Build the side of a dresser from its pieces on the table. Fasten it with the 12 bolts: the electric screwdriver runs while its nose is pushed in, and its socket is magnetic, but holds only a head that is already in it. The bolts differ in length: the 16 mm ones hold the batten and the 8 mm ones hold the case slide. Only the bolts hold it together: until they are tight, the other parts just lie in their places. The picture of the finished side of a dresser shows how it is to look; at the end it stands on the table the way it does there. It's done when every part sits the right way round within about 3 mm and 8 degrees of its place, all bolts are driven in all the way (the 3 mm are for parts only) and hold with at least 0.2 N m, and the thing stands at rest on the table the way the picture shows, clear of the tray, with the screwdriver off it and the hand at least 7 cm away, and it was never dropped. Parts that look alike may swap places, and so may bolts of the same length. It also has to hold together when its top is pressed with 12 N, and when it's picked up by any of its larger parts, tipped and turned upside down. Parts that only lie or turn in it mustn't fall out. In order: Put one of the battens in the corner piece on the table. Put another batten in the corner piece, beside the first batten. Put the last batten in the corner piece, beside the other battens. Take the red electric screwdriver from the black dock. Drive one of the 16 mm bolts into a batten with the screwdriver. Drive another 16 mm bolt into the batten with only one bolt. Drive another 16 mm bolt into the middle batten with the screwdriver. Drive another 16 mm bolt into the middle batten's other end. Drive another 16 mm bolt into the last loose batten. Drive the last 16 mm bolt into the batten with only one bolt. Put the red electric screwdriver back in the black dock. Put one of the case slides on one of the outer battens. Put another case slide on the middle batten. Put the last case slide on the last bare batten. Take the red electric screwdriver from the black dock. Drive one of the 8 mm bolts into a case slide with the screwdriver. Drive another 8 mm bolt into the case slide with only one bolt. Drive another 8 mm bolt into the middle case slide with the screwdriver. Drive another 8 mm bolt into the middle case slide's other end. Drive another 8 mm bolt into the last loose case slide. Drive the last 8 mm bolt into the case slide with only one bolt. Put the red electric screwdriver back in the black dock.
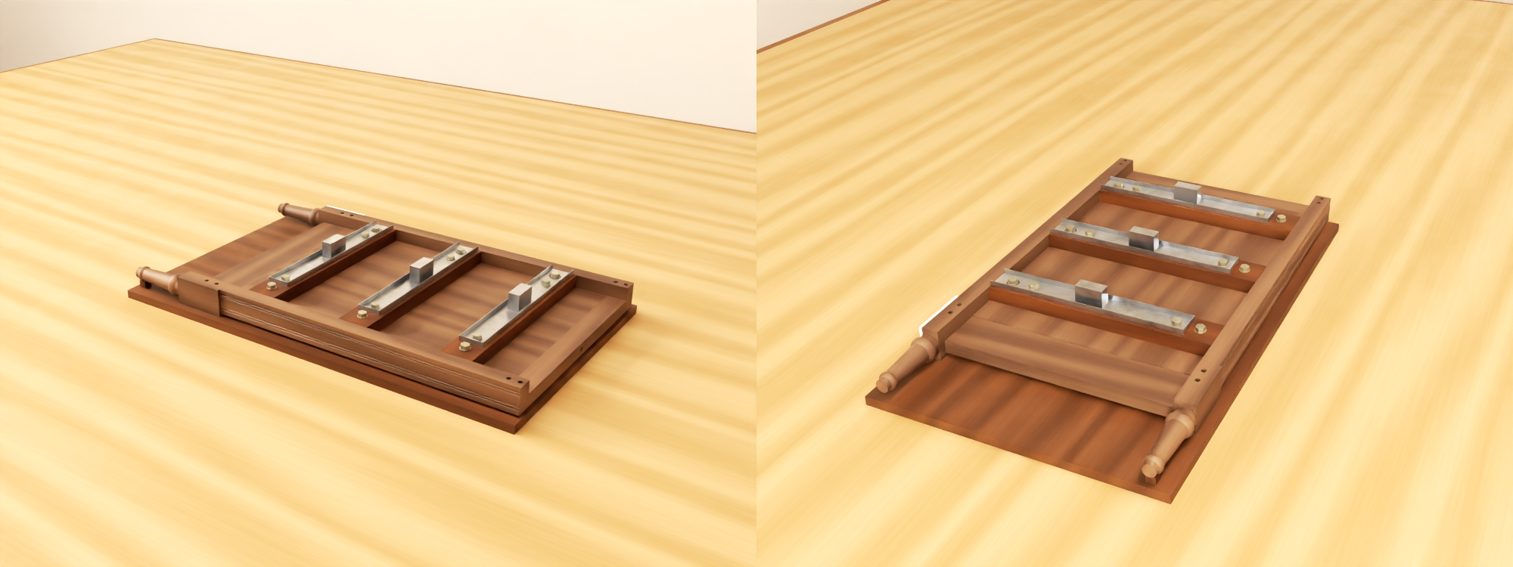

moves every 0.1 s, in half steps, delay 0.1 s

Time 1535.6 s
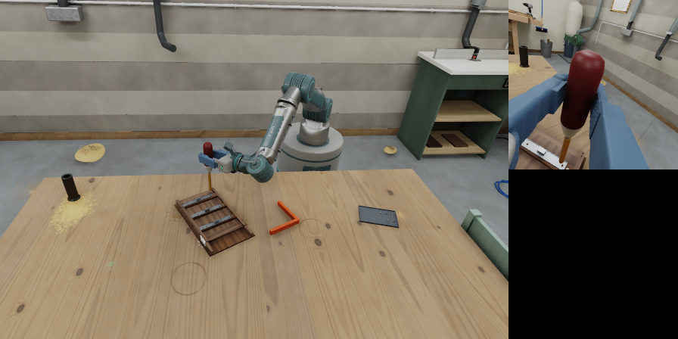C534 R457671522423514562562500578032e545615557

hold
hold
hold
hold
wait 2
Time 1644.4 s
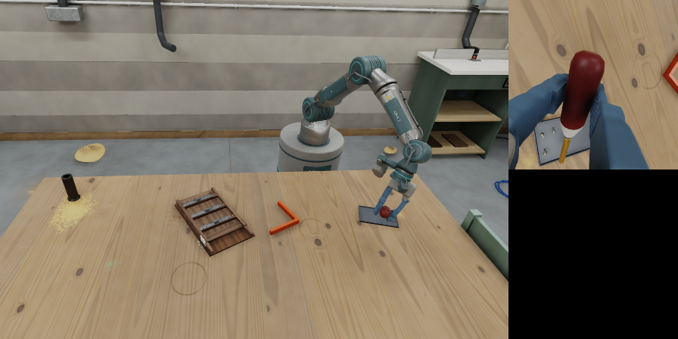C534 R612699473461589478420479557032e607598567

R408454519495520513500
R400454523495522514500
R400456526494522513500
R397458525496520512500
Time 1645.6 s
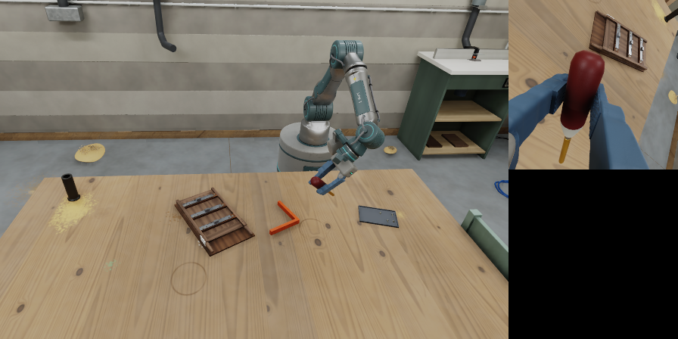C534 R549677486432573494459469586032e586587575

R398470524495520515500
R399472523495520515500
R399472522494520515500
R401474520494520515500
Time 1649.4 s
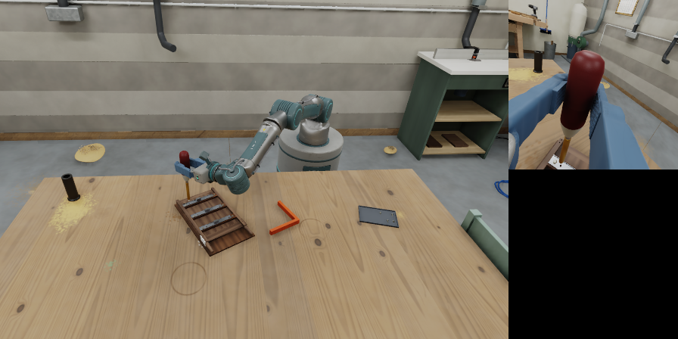C534 R438672509422514561562500579032e534640550

hold
hold
hold
hold
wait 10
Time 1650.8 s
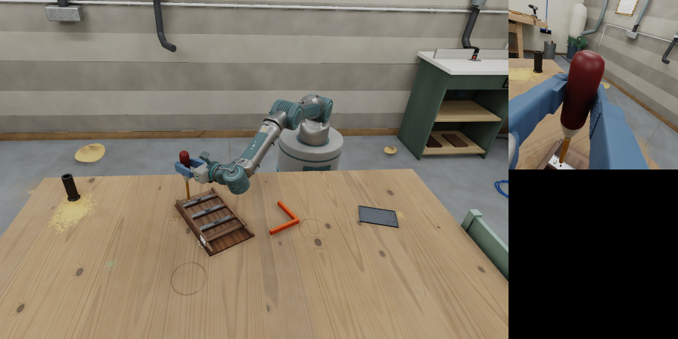C534 R438672509422514561562500579032e534640550

hold
hold
hold
hold
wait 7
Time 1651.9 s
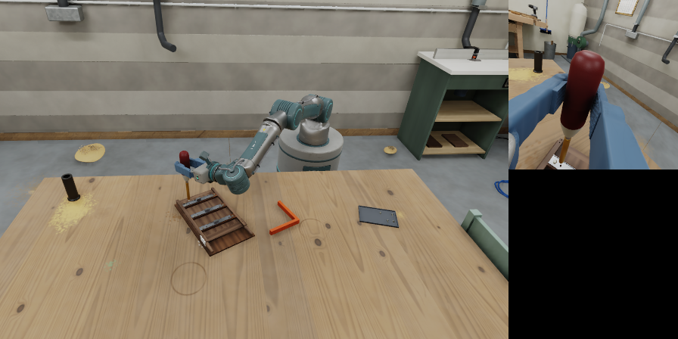C534 R438672509422514561562500579032e534640550

hold
hold
hold
hold
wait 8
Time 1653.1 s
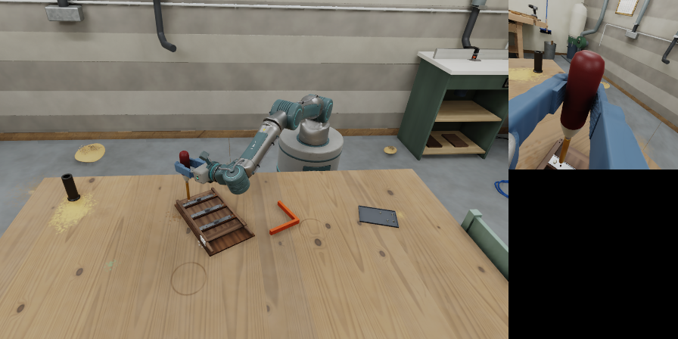C534 R438672509422514561562500579032e534640550

hold
hold
hold
hold
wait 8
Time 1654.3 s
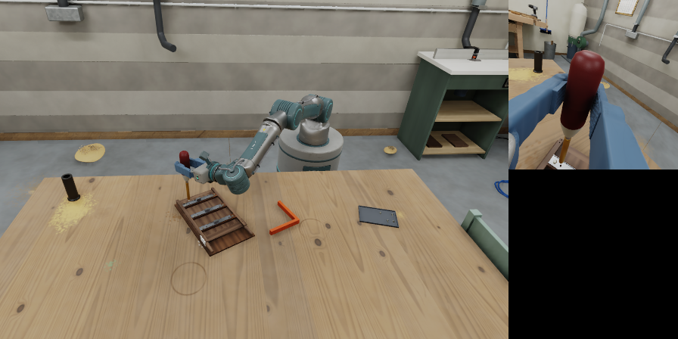C534 R438672509422514561562500579032e534640550

hold
hold
hold
hold
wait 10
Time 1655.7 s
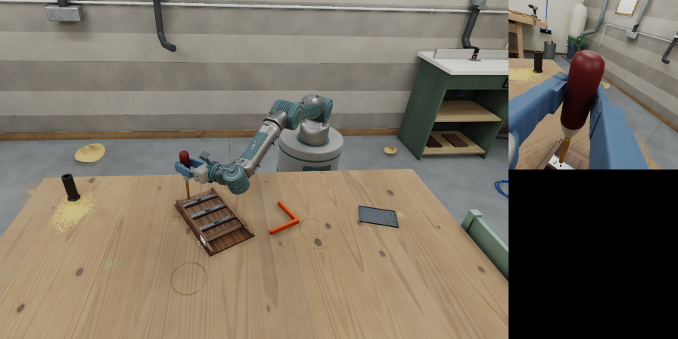C534 R438672509422514561562500579032e534640550

hold
hold
hold
hold
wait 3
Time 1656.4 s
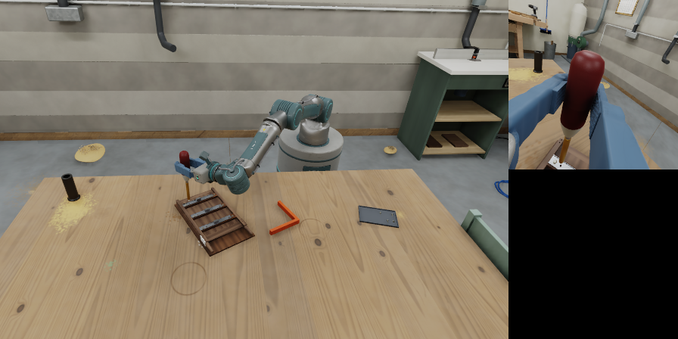C534 R438672509422514561562500579032e534640550

hold
hold
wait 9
R501500504
R501508507
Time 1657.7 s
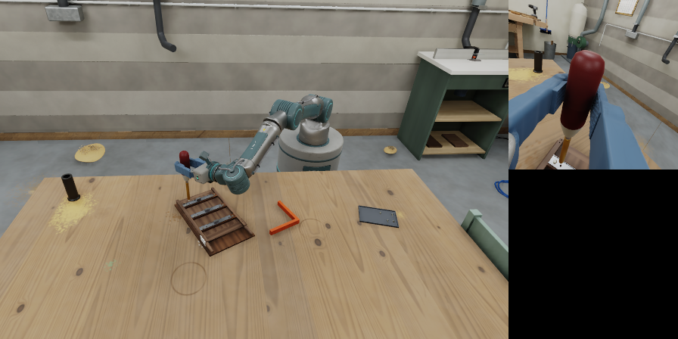C534 R438672509422514561562500579032e534640550

R501512507
R504508505
R502504503
R502500503
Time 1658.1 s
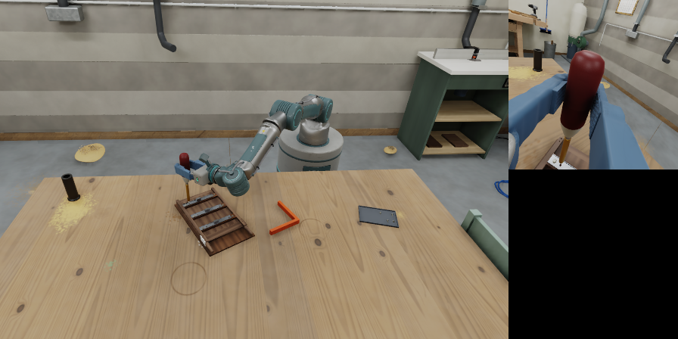C534 R438675510422514561562500579032e534641550

hold
hold
hold
R502496503
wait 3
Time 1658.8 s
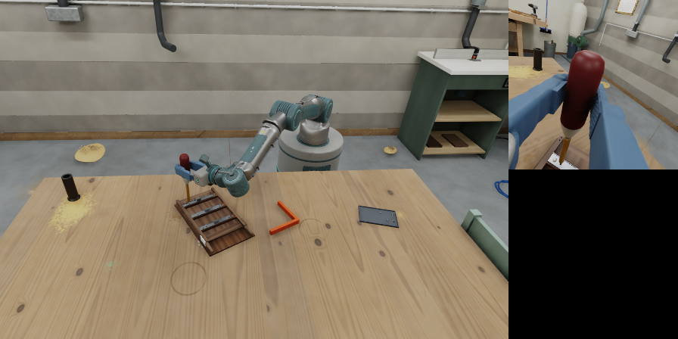C534 R438676510422514561562500579032e534641550

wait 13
R502498503
R504500502
R502500503
R502498503
R502498503
